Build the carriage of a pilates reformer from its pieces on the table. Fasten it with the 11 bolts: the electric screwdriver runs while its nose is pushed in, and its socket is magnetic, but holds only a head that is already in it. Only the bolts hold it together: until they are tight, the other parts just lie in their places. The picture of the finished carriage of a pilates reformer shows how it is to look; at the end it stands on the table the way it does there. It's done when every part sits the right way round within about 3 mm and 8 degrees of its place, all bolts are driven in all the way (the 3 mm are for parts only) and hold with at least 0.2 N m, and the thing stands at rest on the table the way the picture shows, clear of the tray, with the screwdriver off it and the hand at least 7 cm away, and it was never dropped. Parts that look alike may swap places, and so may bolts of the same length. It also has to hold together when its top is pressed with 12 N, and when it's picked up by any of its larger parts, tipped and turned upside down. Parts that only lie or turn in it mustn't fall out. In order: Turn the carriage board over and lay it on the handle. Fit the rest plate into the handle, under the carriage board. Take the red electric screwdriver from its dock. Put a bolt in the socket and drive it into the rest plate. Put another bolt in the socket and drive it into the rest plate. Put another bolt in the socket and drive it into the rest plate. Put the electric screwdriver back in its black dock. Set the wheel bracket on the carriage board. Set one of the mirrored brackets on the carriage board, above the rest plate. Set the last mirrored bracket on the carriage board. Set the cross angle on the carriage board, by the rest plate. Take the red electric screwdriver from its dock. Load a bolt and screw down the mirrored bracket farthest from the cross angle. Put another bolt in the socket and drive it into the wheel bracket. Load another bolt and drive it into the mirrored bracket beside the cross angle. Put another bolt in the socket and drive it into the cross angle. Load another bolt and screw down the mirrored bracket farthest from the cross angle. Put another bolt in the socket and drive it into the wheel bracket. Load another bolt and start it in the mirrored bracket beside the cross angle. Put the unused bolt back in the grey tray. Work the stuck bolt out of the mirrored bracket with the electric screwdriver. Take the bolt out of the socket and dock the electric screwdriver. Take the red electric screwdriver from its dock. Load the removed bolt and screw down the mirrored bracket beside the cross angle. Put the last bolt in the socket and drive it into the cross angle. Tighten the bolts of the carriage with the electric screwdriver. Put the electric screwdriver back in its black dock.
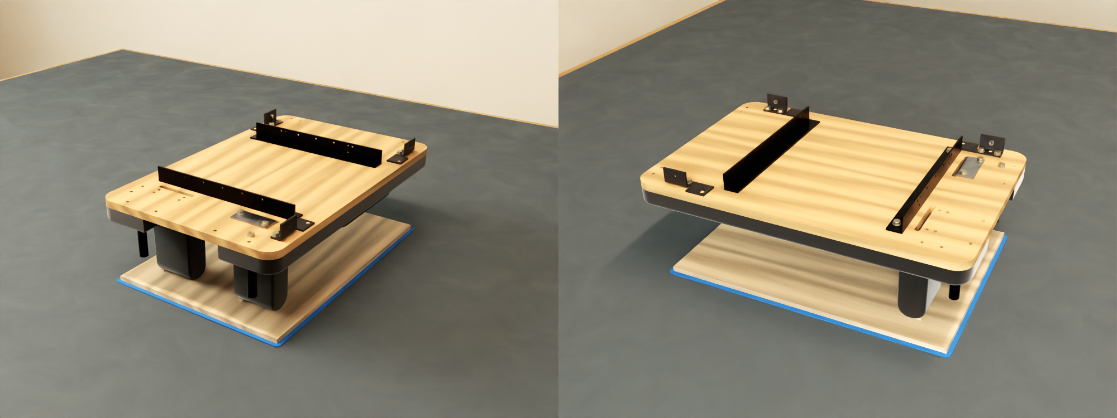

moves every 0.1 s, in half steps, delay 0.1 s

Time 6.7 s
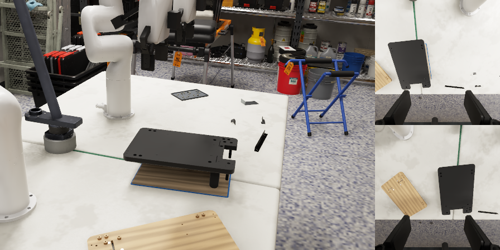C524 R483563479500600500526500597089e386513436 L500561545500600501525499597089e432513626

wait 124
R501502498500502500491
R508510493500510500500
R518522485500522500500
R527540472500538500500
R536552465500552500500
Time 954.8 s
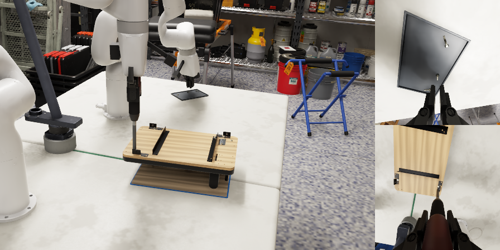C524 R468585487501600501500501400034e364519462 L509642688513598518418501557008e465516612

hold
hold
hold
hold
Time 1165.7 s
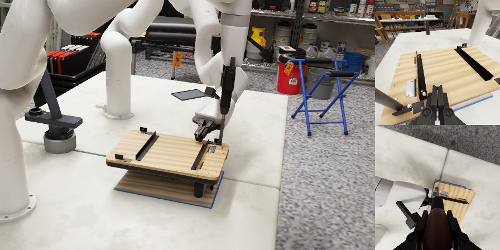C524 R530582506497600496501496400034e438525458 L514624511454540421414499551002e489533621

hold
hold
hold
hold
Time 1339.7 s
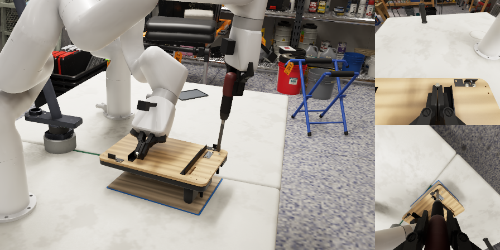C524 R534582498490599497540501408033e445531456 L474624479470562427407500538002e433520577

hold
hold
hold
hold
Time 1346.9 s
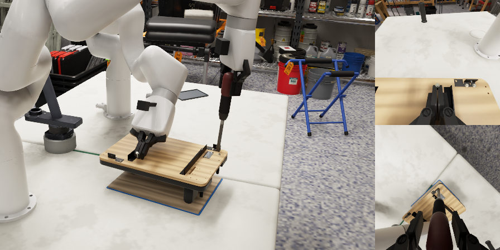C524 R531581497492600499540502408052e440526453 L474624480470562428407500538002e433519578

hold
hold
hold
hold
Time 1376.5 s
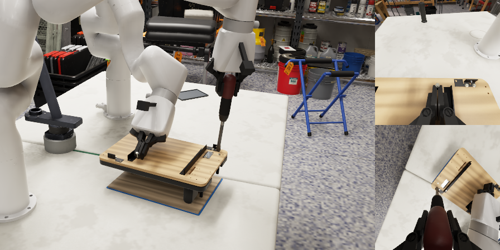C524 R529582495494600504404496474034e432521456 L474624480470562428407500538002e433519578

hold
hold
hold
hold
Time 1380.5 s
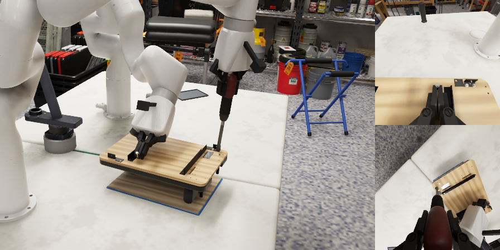C524 R529582495493600502418496442034e434522456 L474624480470562428407500538002e433519578

hold
hold
hold
hold
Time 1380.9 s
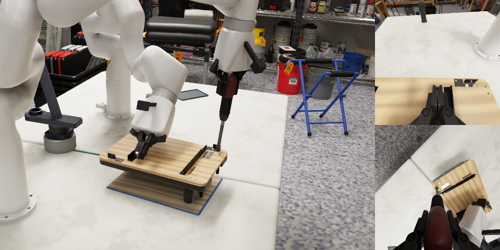C524 R529582495493600503418496442034e434522456 L474624480470562428407500538002e433519578

hold
hold
hold
hold
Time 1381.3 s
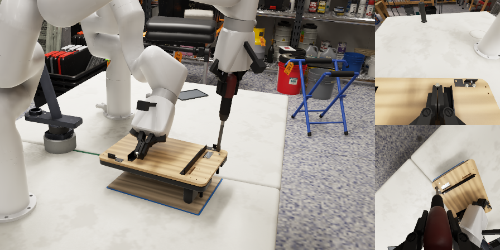C524 R529582495493600502418496442034e434522456 L474624480470562428407500538002e433519578

hold
hold
hold
hold
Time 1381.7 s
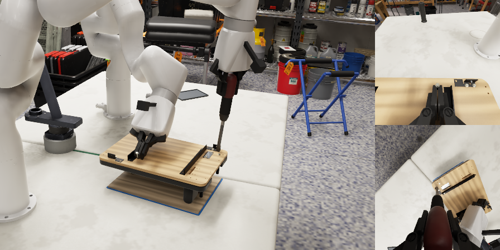C524 R529582495493600502418496442034e434522456 L474624480470562428407500538002e433519578

hold
hold
R501502498498498499500
R500502500498490499500
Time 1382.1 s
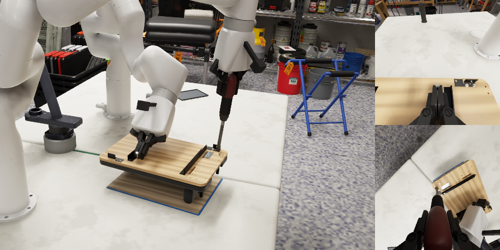C524 R529582495493600503419496442034e434522456 L474624480470562428407500538002e433519578

R500502500498482499500
R501502503498476499500
R501502503498476499500
R501502503497476498500
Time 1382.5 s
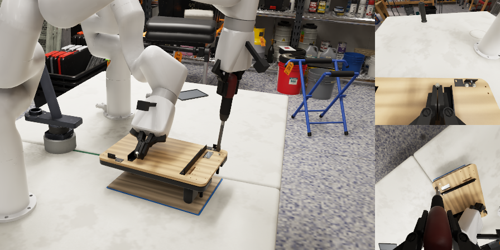C524 R529582496492600501430496429034e435523456 L474624480470562428407500538002e433519578

R501502503498476496500e501500494
R502502501498476496500
R501502498499478497500
R501500498499486497500
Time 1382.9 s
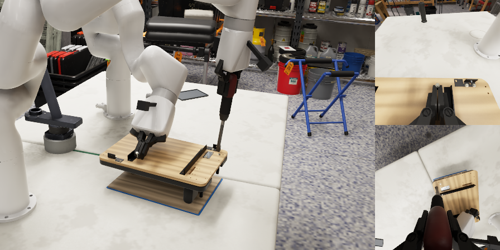C524 R529582496493600500442496418034e436523455 L474624480470562428407500538002e433519578

hold
hold
hold
R502502501
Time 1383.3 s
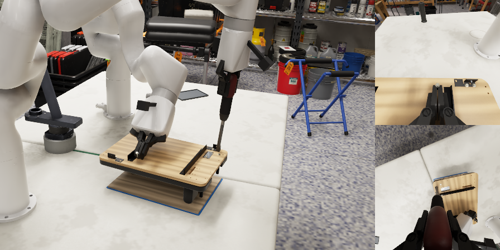C524 R529582496493600501443496418034e436523455 L474624480470562428407500538002e433519578

hold
hold
hold
hold
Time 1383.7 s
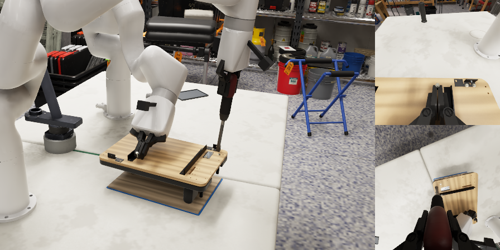C524 R529582496492600500443496418033e436523455 L474624480470562428407500538002e433519578

hold
hold
hold
hold
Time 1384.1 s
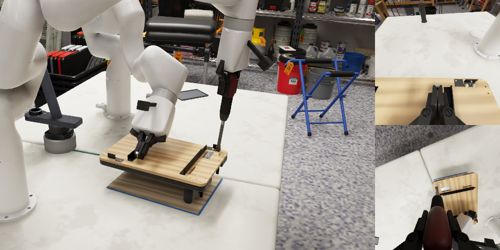C524 R529582496493600500443496418034e436523455 L474624480470562428407500538002e433519578

hold
R500502500498496499500
R500500500499486497500
R500502500498478496500
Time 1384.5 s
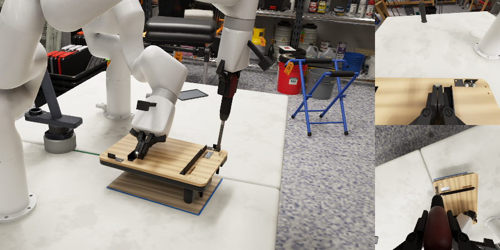C524 R529582496493600500446496416034e436523455 L474624480470562428407500538002e433519578

R500500500498476499500
R502500501498476499500
R500502500499476497500
R499502502498476496500
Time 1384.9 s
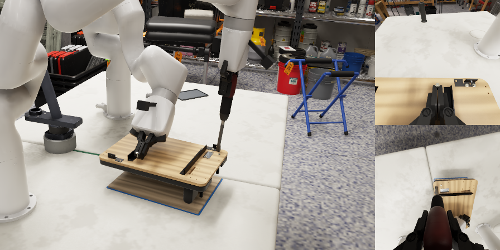C524 R529582496493600499464496407034e436523454 L474624480470562428407500538002e433519578

R501502503498476499500
R502502501498480499500
hold
R500502500
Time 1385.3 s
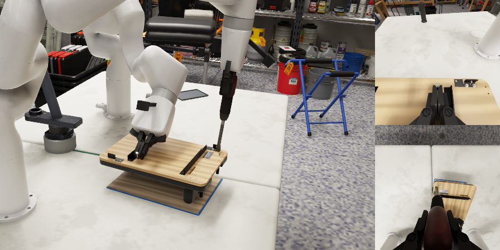C524 R529582496493600498474496403034e436524455 L474624480470562428407500538002e433519578

R500502500499500497500
hold
hold
hold
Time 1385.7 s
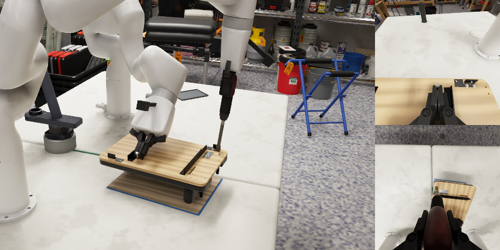C524 R529582496493600498475496403034e436523454 L474624480470562428407500538002e433519578

hold
hold
hold
hold
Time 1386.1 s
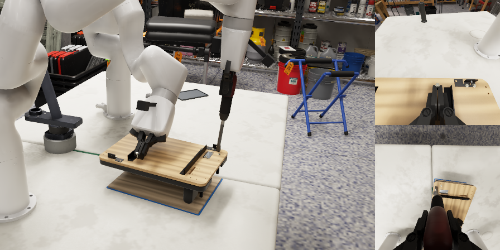C524 R529582496493600498475496403034e436524455 L474624480470562428407500538002e433519578

hold
hold
hold
hold
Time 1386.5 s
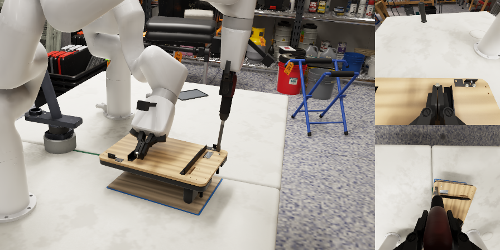C524 R529582496493600498474496403033e436523454 L474624480470562428407500538002e433519578

hold
hold
hold
hold
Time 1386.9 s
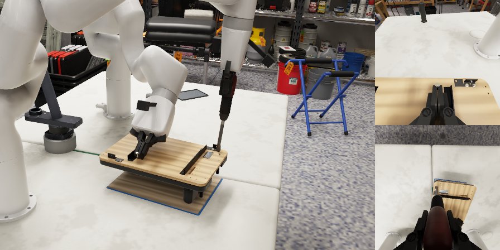C524 R529582496493600498474496403034e436523454 L474624480470562428407500538002e433519578

hold
hold
hold
hold
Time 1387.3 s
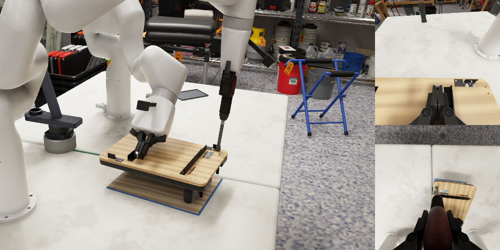C524 R529582496493600498475496403034e436524454 L474624480470562428407500538002e433519578

hold
hold
hold
hold
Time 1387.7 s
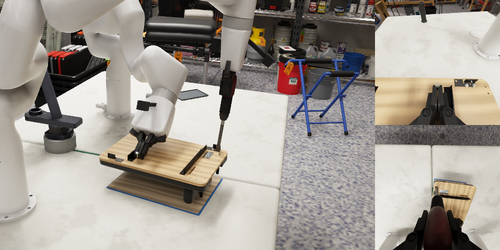C524 R529582496493600498475496403034e436524455 L474624480470562428407500538002e433519578

hold
hold
hold
hold
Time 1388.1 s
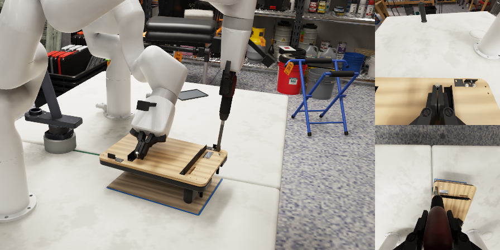C524 R529582496493600498475496403034e436523455 L474624480470562428407500538002e433519578

hold
hold
hold
hold
